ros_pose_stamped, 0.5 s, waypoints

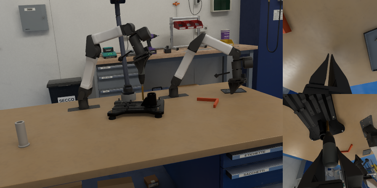R 238 43 990, 18 35 -92, -89 45 0, 37. L 248 622 793, 18 1 -98, -59 80 -10, 7. Camera 1686 -300 1251, -94 22 -26, 24 97 -6
right_pose: {position: {x: 0.2378, y: 0.0431, z: 0.9896}, orientation: {x: -0.513, y: 0.835, z: 0.104, w: 0.173}}
right_gripper: {position: 0.0374}
left_pose: {position: {x: 0.2484, y: 0.6218, z: 0.7932}, orientation: {x: -0.312, y: 0.946, z: -0.025, w: 0.087}}
left_gripper: {position: 0.0068}

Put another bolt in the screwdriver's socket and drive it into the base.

right_pose: {position: {x: 0.2378, y: 0.0430, z: 0.9896}, orientation: {x: -0.513, y: 0.835, z: 0.104, w: 0.173}}
right_gripper: {position: 0.0274}
left_pose: {position: {x: 0.1438, y: 0.6646, z: 0.7853}, orientation: {x: -0.304, y: 0.952, z: 0.012, w: 0.041}}
